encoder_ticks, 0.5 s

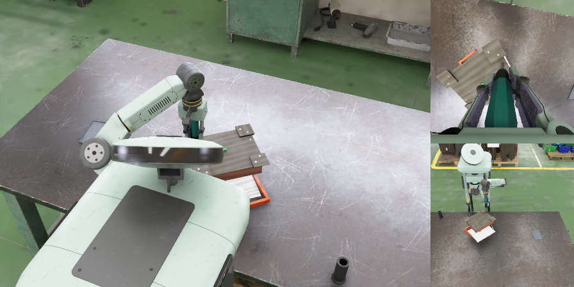R joints -83 110 57 110 57 111 132, 568 138 321, 0 -2 -100, -15 99 -2, 27. Torso joints 616. Base. Camera -529 -409 1448, 67 29 -69, 39 -92 -1
1099,3302,2691,3302,2696,3309,3549,27,616,0,0,2048

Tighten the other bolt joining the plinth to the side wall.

1100,3305,2684,3295,2696,3314,3556,0,616,0,0,2048
